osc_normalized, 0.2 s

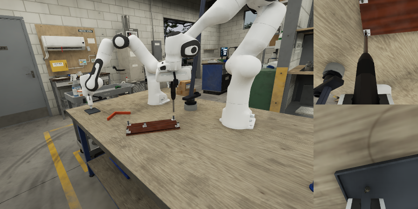R 541 -678 790, 1 0 -100, 25 97 0, 11. L 276 74 1004, -19 -23 -95, 76 -65 0, 28. Camera 923 667 1168, -62 -72 -30, -74 67 -7

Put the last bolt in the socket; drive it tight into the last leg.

[0.003, -0.012, 0.003, 0.002, -0.006, -0.318, 0.72, 0.000, 0.000, 0.000, 0.000, 0.000, 0.000, 1.00]
